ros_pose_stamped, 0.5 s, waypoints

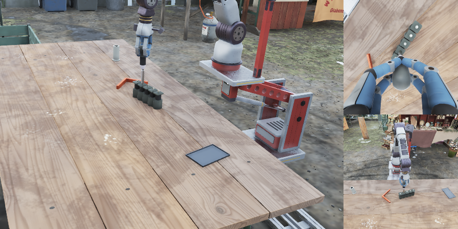R 832 74 994, 2 -1 -100, 64 77 1, 0, tips 20 -6 143, 18 10 143, -18 12 145, -18 -11 145. Base. Camera 1535 1700 1544, -43 -79 -44, -89 44 7
pose: {position: {x: 0.8319, y: 0.0743, z: 0.9941}, orientation: {x: 0.343, y: 0.939, z: 0.001, w: 0.012}}
gripper: {position: 0.0000}
thumb: {thumb_x: 0.0200, thumb_y: -0.0056, thumb_z: 0.1426}
index: {index_x: 0.0184, index_y: 0.0098, index_z: 0.1434}
middle: {middle_x: -0.0184, middle_y: 0.0119, middle_z: 0.1445}
ring: {ring_x: -0.0184, ring_y: -0.0113, ring_z: 0.1451}
base: {forward: 0.0000, left: 0.0000, turn_left: 0.000}

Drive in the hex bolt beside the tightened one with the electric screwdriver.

pose: {position: {x: 0.8299, y: 0.0743, z: 0.9726}, orientation: {x: 0.342, y: 0.940, z: -0.002, w: 0.007}}
thumb: {thumb_x: 0.0179, thumb_y: 0.0181, thumb_z: 0.1269}
index: {index_x: 0.0184, index_y: -0.0288, index_z: 0.1174}
middle: {middle_x: -0.0184, middle_y: -0.0286, middle_z: 0.1162}
ring: {ring_x: -0.0184, ring_y: 0.0314, ring_z: 0.1145}
